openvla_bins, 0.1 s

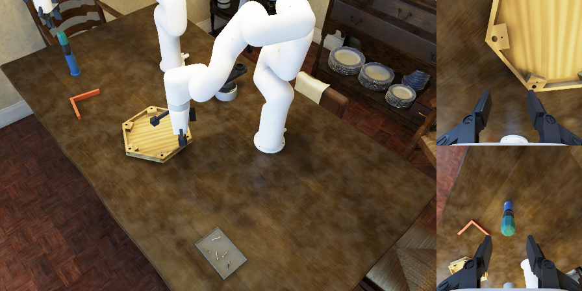R -701 -540 1489, -1 64 77, 20 -75 63, 56. L -134 -39 1314, 1 67 74, -10 -73 67, 59. Camera 1084, 0 -64 -77

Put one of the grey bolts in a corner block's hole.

128 128 128 128 128 128 161 134 139 115 122 113 111 174
